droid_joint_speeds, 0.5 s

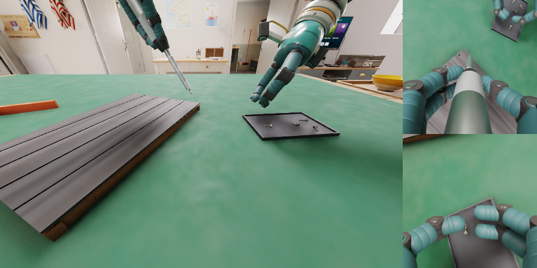R joints 114 75 -95 107 131 -57 57, 441 -121 41, -27 51 -82, 89 -19 -42, 10, tips 0 -14 129, 12 13 131, -12 13 131. L joints 112 71 -69 105 -65 69 -95, 500 81 157, -4 -49 -87, -89 -38 25, 19, tips 0 20 145, 12 -16 147, -12 -16 146. Torso joints 356. Base. Camera 181 -1 137, 84 -1 -54, -1 -100 0

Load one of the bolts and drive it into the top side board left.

[0.11, 0.12, 0.04, 0.34, -0.68, -0.18, -0.45, 0.92, 0.000, 0.000, 0.000, 0.000, 0.000, 0.000, 0.000, 0.000, 0.000, 0.25, -0.18, -0.17, -0.54, -0.31, 0.68, -0.38, 0.96, 0.000, 0.000, 0.000, 0.000, 0.000, 0.000, 0.000, 0.000, 0.000, 0.008, 0.000, 0.000, 0.000]
